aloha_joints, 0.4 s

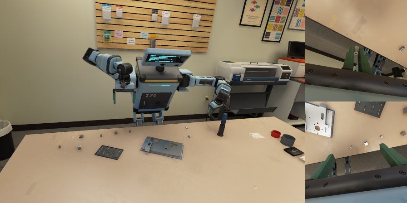R joints 10 128 36 117 126 -82 43, 415 -311 292, 0 0 -100, 0 -100 0, 110. L joints 119 89 -92 122 106 -99 54, 309 415 116, -34 -14 -93, 34 -94 1, 11. Torso joints 357. Base. Camera 1453 -442 731, -88 27 -38, 26 96 7
[2.085, 1.561, -1.612, 2.134, 1.851, -1.735, 0.934, 0.10, 0.168, 2.240, 0.622, 2.037, 2.194, -1.431, 0.750, 1.00, 0.357, 0.000, 0.000, 0.000]

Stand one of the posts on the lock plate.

[2.110, 1.362, -1.632, 2.168, 1.928, -1.585, 1.266, 0.06, 0.143, 2.237, 0.612, 2.047, 2.178, -1.409, 0.755, 1.00, 0.366, 0.000, 0.000, 0.000]
